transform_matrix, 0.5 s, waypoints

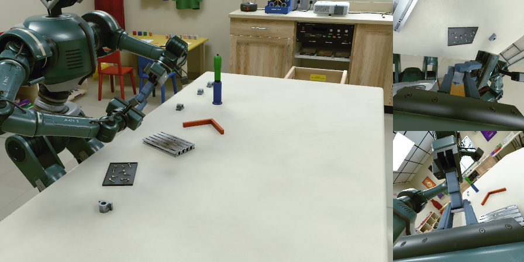R 381 -74 218, -1 100 9, 86 5 -50, 24. L 384 -67 225, -40 -54 -74, 31 -84 45, 25. Base. Camera 1052 -1245 682, -34 85 -39, 93 37 -1
right matrix: 0.503 0.864 -0.006 0.381 -0.076 0.051 0.996 -0.074 0.861 -0.500 0.091 0.218; gripper: 0.024
left matrix: 0.863 0.310 -0.399 0.384 0.049 -0.838 -0.544 -0.067 -0.503 0.450 -0.738 0.225; gripper: 0.025
base: 0.000 0.000 0.000

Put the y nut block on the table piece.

right gripper: 0.039
left matrix: 0.863 0.310 -0.398 0.384 0.049 -0.837 -0.544 -0.067 -0.502 0.450 -0.738 0.225; gripper: 0.000
